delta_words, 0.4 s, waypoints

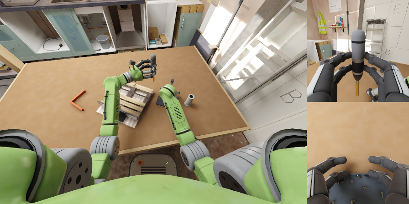R 122 646 483, 18 78 59, 95 1 -30, 46, tips 18 -31 131, 18 31 131, -18 32 131, -18 -31 130. L -4 423 516, 82 0 57, 57 0 -82, 23, tips 18 20 145, 18 -20 145, -18 -19 146, -18 20 146. Base. Head 0 58. Camera 1423, 0 85 53, 100 0 0

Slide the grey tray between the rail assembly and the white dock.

R left 14 down 5 near 32 tipnear 1 ccw 4 close 1t500501500i500500500m500500499r500496501 L up 1 close 15t500469483i500542475m500543473r500456472 B500500500
